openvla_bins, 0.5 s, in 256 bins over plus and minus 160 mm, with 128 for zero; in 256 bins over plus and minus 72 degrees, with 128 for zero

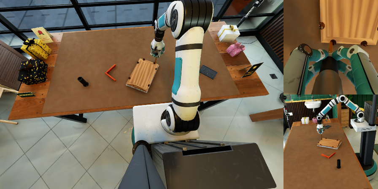R 127 -345 897, 3 40 92, -26 -88 39, 20, tips 0 -22 144, 17 -7 141, 10 12 140, -11 13 142, -19 -7 143. Base. Camera 836, 0 -38 -93

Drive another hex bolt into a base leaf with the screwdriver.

128 130 131 128 128 128 10 128 128 128 128 128 128 129 127 128 128 128 128 128 128 128 128 128 128
